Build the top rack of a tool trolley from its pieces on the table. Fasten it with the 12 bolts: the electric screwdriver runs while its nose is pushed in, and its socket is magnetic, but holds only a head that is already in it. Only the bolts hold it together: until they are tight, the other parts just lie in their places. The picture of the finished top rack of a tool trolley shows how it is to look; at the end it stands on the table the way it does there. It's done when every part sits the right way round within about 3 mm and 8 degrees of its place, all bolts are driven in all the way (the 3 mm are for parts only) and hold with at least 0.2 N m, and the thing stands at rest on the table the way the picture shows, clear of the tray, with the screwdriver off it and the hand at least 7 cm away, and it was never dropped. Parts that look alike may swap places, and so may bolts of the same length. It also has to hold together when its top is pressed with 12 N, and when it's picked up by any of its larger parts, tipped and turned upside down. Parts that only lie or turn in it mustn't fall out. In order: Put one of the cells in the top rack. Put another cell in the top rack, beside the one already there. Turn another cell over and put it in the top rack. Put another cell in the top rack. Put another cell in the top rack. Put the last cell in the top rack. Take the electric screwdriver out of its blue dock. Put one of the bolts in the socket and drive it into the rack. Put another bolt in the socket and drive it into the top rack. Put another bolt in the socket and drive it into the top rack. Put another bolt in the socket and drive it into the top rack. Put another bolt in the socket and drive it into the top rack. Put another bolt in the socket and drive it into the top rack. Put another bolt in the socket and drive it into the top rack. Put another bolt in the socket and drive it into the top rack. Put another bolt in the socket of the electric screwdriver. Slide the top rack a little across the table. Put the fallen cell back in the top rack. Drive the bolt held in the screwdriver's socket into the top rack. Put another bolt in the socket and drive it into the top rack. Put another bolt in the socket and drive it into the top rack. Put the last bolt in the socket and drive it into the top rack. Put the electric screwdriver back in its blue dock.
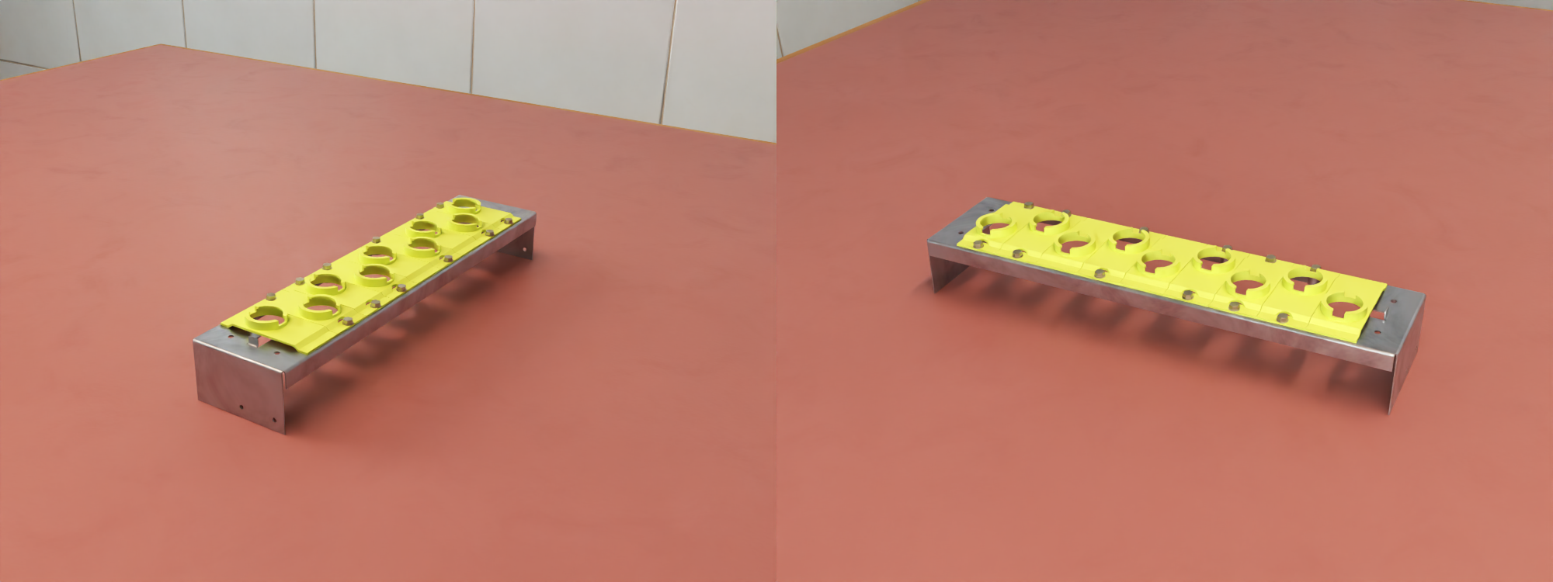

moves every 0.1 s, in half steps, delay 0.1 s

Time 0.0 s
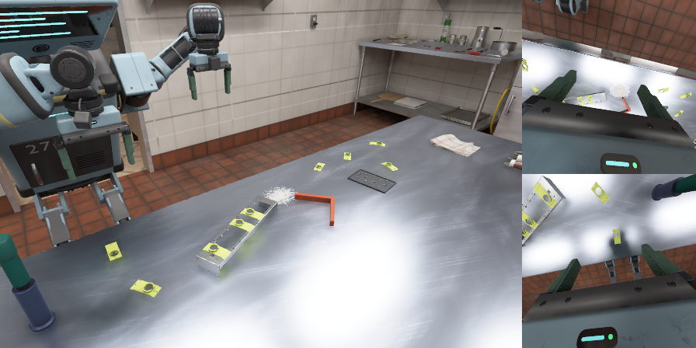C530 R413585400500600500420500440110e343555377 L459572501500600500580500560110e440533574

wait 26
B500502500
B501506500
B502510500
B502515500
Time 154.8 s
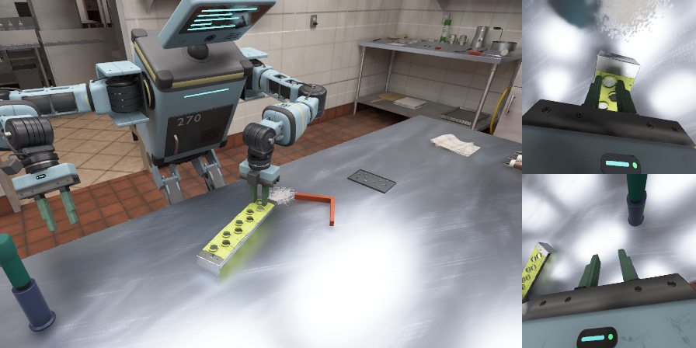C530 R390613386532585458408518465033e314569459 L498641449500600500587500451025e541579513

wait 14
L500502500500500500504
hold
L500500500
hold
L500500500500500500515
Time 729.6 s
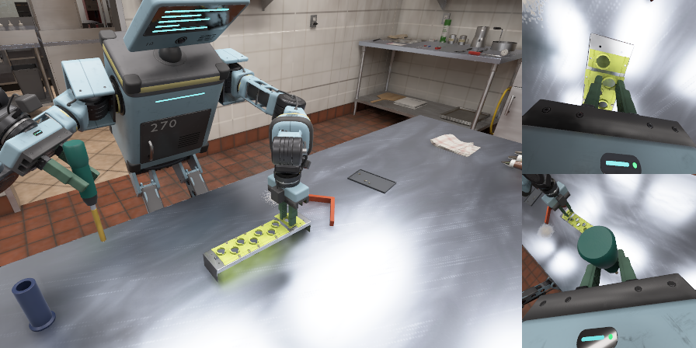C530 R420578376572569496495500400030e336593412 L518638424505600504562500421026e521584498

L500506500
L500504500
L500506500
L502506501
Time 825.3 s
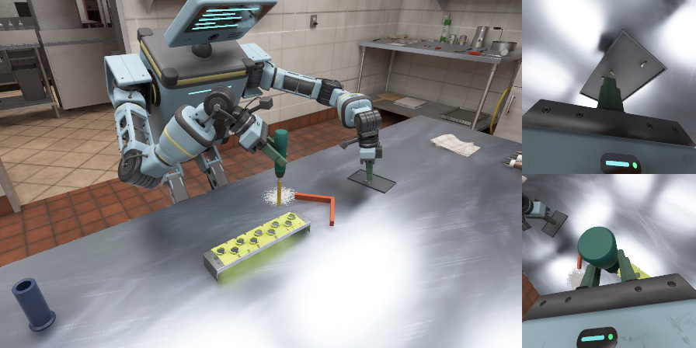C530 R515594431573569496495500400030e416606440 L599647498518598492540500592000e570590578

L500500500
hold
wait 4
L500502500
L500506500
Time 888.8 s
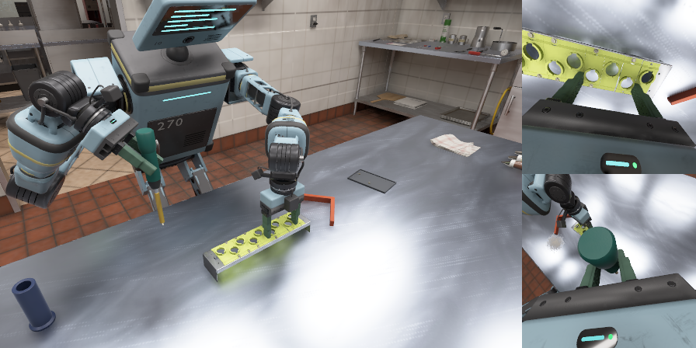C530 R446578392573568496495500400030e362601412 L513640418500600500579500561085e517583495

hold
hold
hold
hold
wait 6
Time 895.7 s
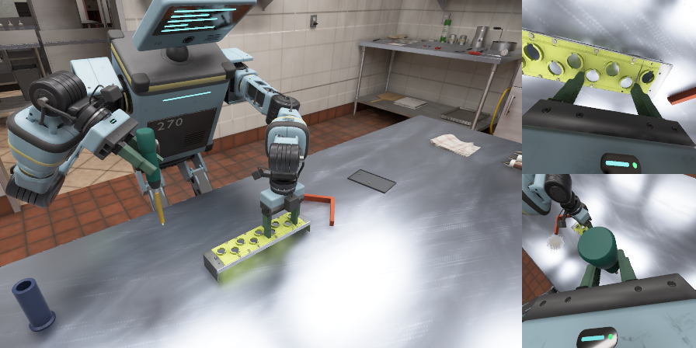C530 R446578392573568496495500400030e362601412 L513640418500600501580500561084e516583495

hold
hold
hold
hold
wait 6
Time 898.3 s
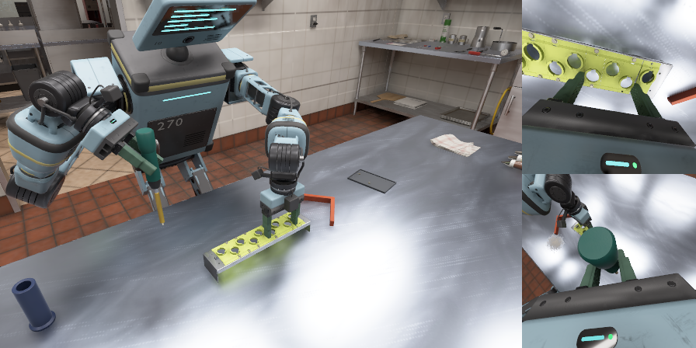C530 R446578392573568496495500400030e362601412 L513640418500600501580500561084e516583495

hold
hold
hold
hold
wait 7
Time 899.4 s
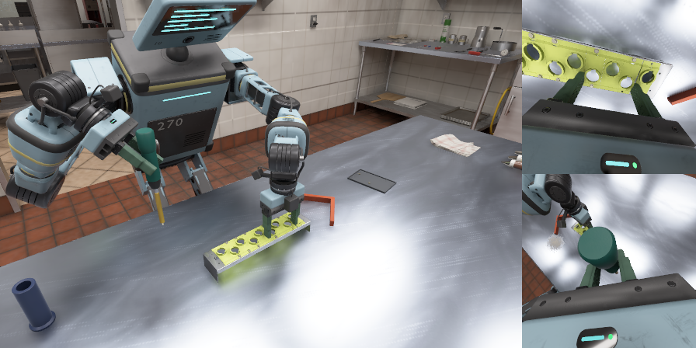C530 R446578392573568496495500400030e362601412 L513640418500600501580500561084e516583495

hold
hold
hold
hold
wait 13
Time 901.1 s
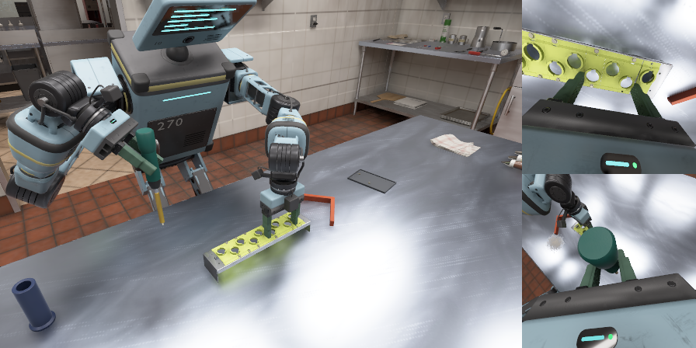C530 R446578392573568496495500400030e362601412 L513640418500600501580500561084e516583495

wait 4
L500500500500500500514
L500500500500500500505
hold
hold
hold
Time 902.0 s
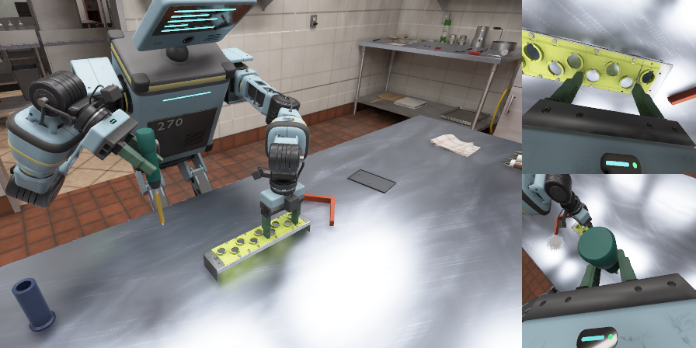C530 R446578392573568496495500400030e362601412 L513640418500600501580500561089e516583495

hold
hold
L500498500
L500494500
L500488500
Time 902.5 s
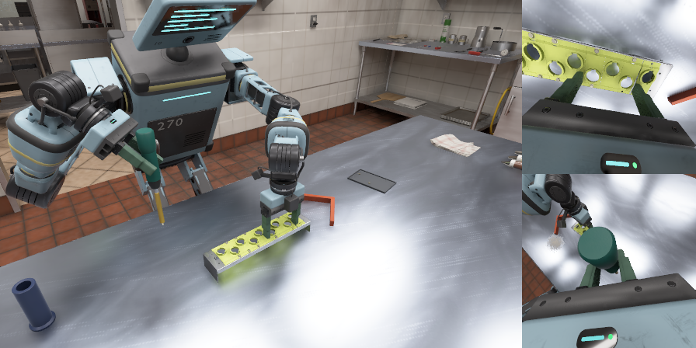C530 R446578392573568496495500400030e362601412 L513640418500600501580500561089e516583495

L499482502500500500460
L504482508500500500460
L512484515500500500460
L523490527500500500460
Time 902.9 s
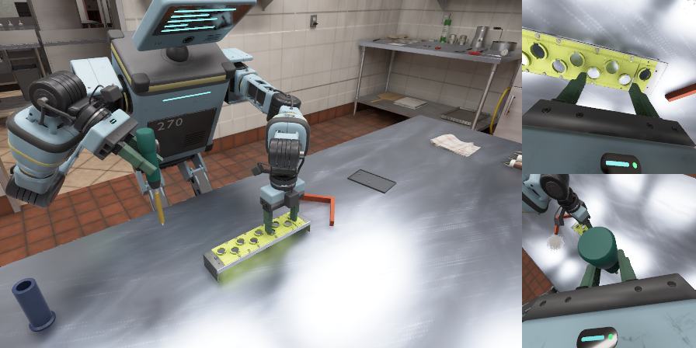C530 R446578392573568496495500400030e362601412 L513637418500600501580500561070e518582495

L532496536500500500460e547498534
L534500539500500500460
L532498538
L529500536
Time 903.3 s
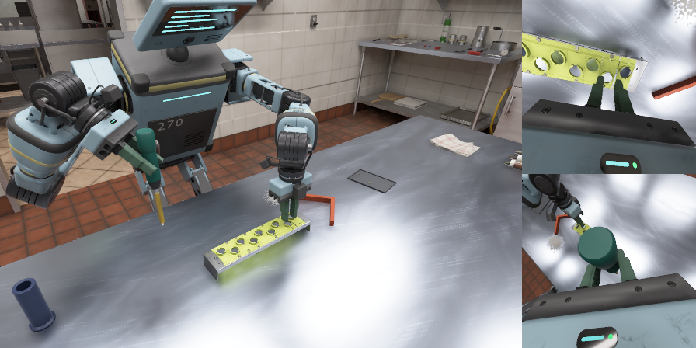C530 R446578392573568496495500400030e362602412 L520636425500600500580500561013e527582502

L528502533
L524504528
L522504522
L516504513
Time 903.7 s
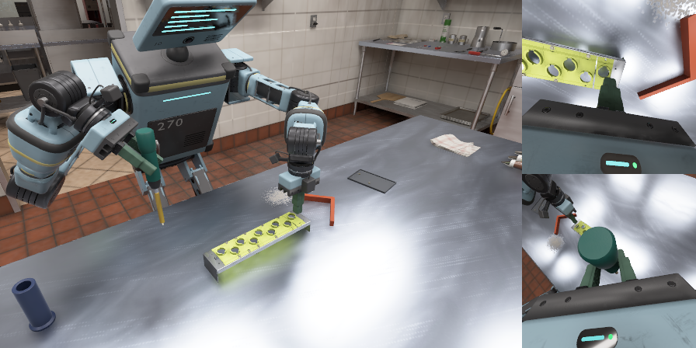C530 R446578392573568496495500400030e362602412 L526636432500600500579500561000e534583509

L512504508
L507504504
L503504502
L500510500
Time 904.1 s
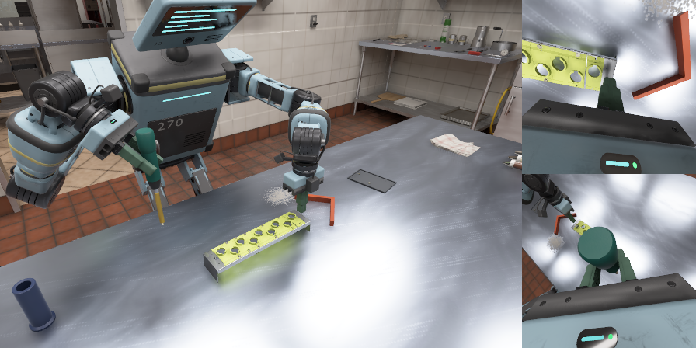C530 R446578392573568496495500400030e362602412 L528637434500600500580500561000e536584511

L500514500
L500516500
L500514500
L499510502
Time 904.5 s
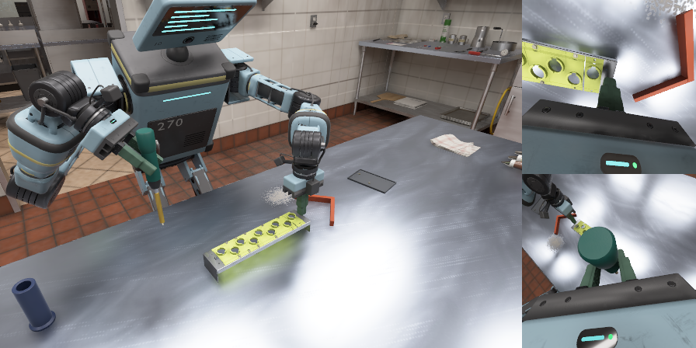C530 R446578392573568496495500400030e362602412 L529640434500600500580500561000e535585511

L499506502
L500504500
hold
hold
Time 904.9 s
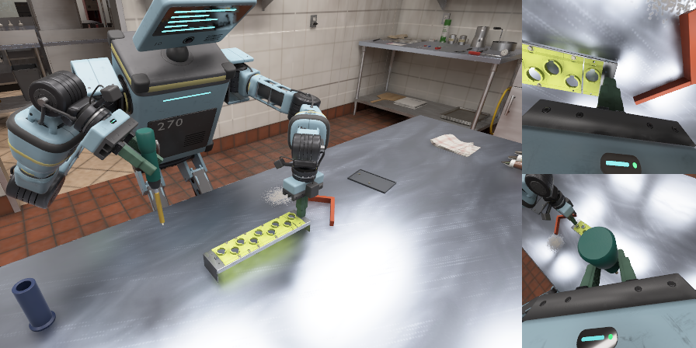C530 R446578392573568496495500400030e362602412 L529641435500600500580500561000e535586511

hold
hold
hold
hold
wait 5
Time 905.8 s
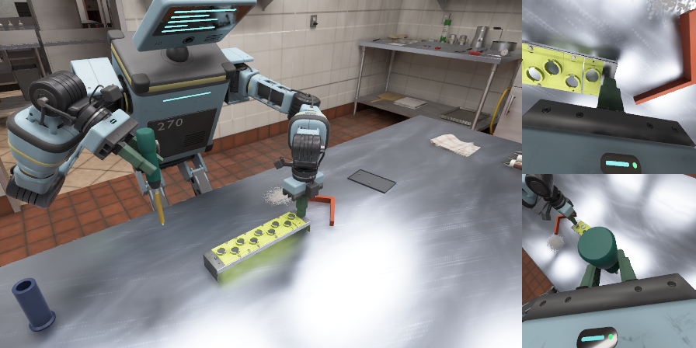C530 R446578392573568496495500400030e362602412 L528641435500600500580500561000e535586511

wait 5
L498500499
hold
L497500498
L495500497
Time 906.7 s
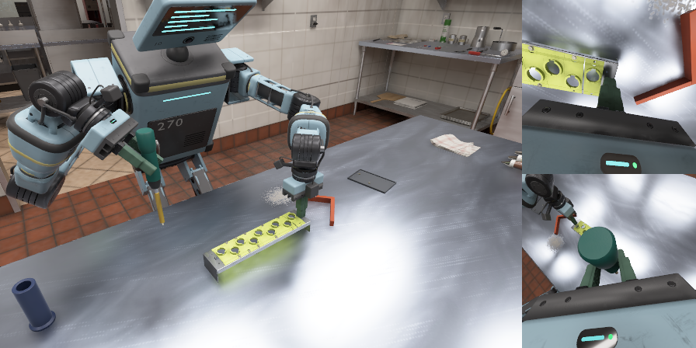C530 R446578392573568496495500400030e362602412 L528641434500600500580500561000e535586511

L495500497
L497500498
hold
L498498499
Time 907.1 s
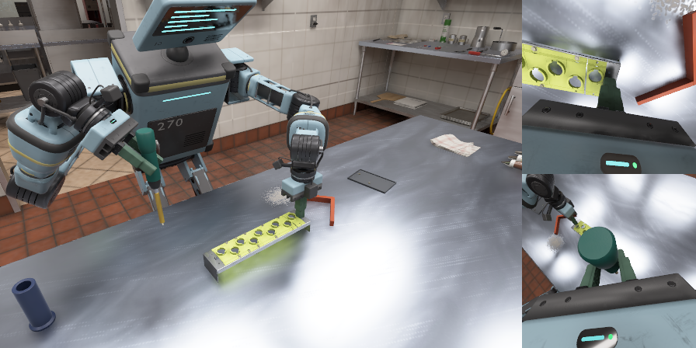C530 R446578392573568496495500400030e362602412 L527641434500600500580500561000e535586511

L497498498
L497500498
hold
L497500501
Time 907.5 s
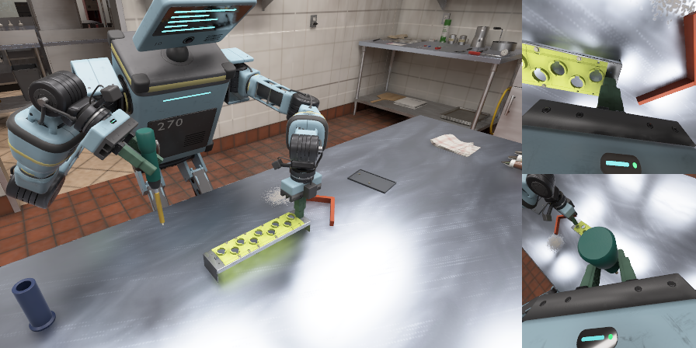C530 R446578392573568496495500400030e362602412 L527641433500600500580500561000e534586510

L499500502
hold
L503496502
L505492503
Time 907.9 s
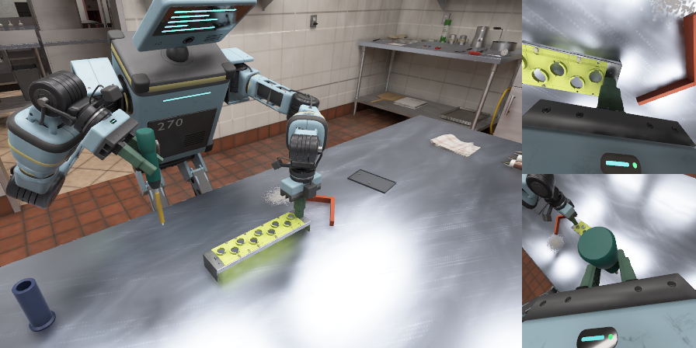C530 R446578392573568496495500400030e362602412 L527641433500600500580500561000e534586510

L503482502
L502476501
L500478500e503482499
L500486500
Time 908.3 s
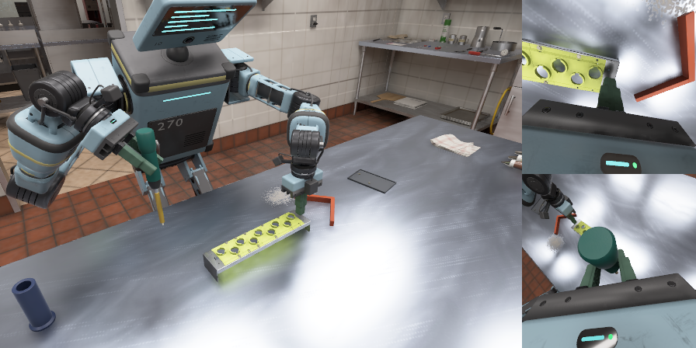C530 R446578392573568496495500400030e362602412 L528638434500600500580500561000e535584511

hold
L502498501
hold
hold
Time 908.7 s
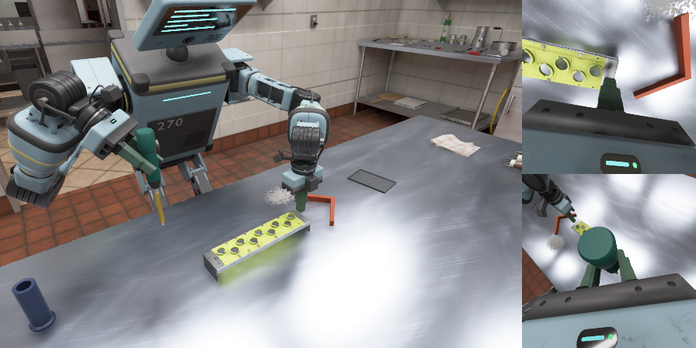C530 R446578392573568496495500400030e362601412 L528636434500600500580500561000e535583511

hold
hold
hold
hold
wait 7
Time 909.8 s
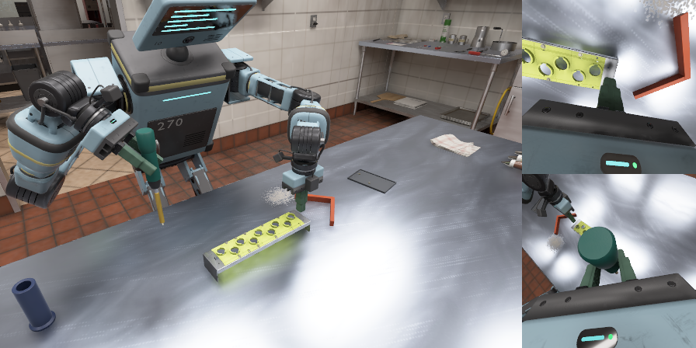C530 R446578392573568496495500400030e362601412 L528636434500600500580500561000e535582511

hold
hold
hold
hold
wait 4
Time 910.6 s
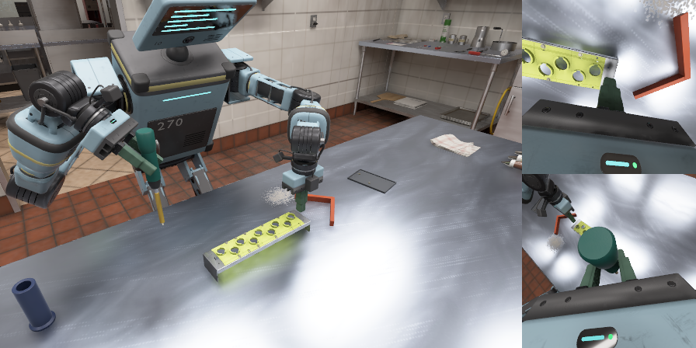C530 R446578392573568496495500400030e362601412 L528636434500600500580500561000e535582511

hold
hold
hold
hold
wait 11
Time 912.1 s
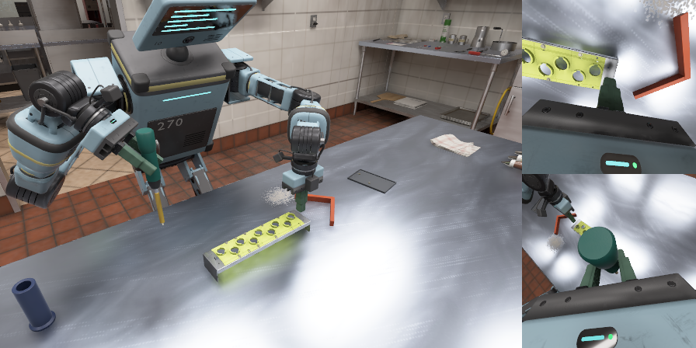C530 R446578392573568496495500400030e362601412 L528636434500600500580500561000e535582511

hold
L500492500
L500482500
L498476499
L500474500
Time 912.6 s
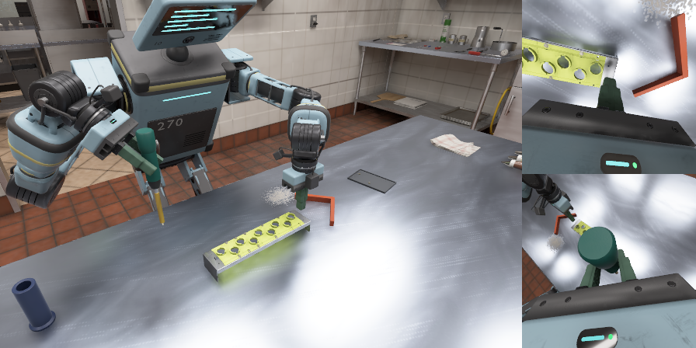C530 R446578392573568496495500400030e362601412 L528633434500600500580500561000e535582511

L500474500
L500476500
L499486502
hold
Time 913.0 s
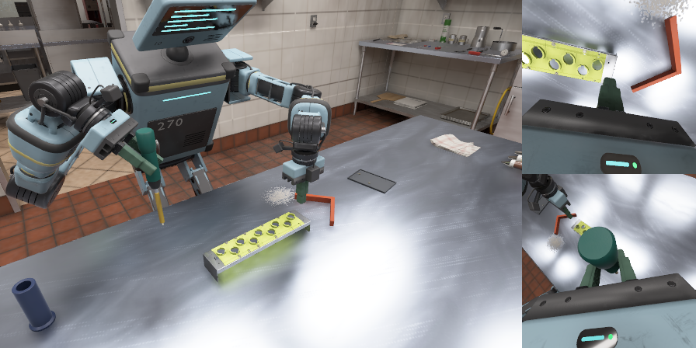C530 R446578392573568496495500400030e362601412 L528628434500600500580500561000e536579510

hold
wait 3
B499502500
B498507500
L502500501 B496515500
